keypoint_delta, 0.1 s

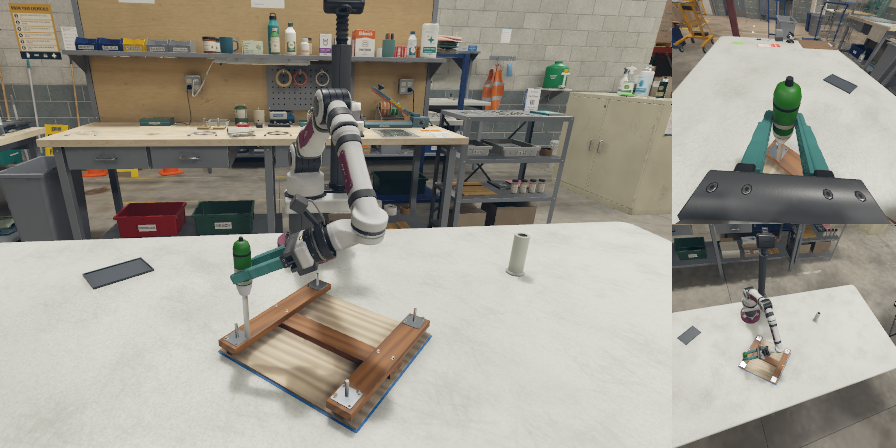R -163 343 641, -91 40 4, 4 0 100, 31. Camera 1278, 1 36 93, 100 -2 0

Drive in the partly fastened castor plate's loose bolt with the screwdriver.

R499502500501501531499501469
